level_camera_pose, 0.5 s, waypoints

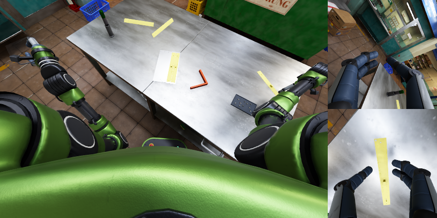R 804 666 378, 0 100 0, -94 0 -34, 44, tips 0 -31 145, 12 29 146, -12 30 147. L -571 368 413, -83 17 53, 24 -75 62, 19, tips 0 19 145, 12 -18 147, -12 -18 147. Base. Camera 1480, 0 93 36, 100 0 0
R701666345500600500406500466044t500500500i500500500m500500500 L357592353417517553524425562019t500500500i500500500m500500500 B500500500

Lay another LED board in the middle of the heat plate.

R698668354500600501406501466017t500517497i500485498m500485498 Lt500499500i500501500m500499500 B500499500
